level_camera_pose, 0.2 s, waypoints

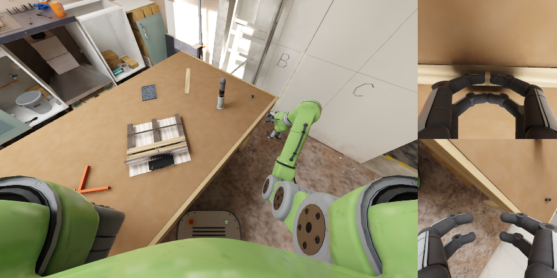R 322 618 460, -14 91 40, 2 -40 92, 42, tips 18 -29 131, 18 29 131, -18 28 130, -18 -28 130. L -759 683 129, -2 99 12, -99 0 -17, 3, tips 18 9 130, 18 -10 130, -18 -6 129, -18 6 129. Base. Head 0 58. Camera 1448, 0 85 53, 100 0 0
R581655365486591540502460592042t500500500i500500500m500500500r500500500 L310671282498599512401500483003t500500500i500500500m500500500r500500500 B500500500 E500500

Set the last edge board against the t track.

L310670282498599512401500483000t500495496i500511494m500508496r500492496
